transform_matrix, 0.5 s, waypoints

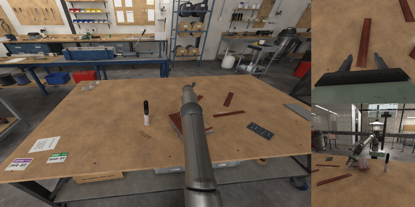R 847 -247 867, 53 -41 -74, -61 -79 0, 65. Base. Camera 19 142 1457, 80 -7 -60, -9 -100 0
matrix: 0.586 -0.609 0.534 0.847 -0.455 -0.793 -0.406 -0.247 0.670 -0.005 -0.742 0.867; gripper: 0.065
base: 0.000 0.000 0.000

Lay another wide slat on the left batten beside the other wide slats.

matrix: 0.482 -0.758 0.439 0.853 -0.564 -0.652 -0.506 -0.232 0.670 -0.004 -0.742 0.785
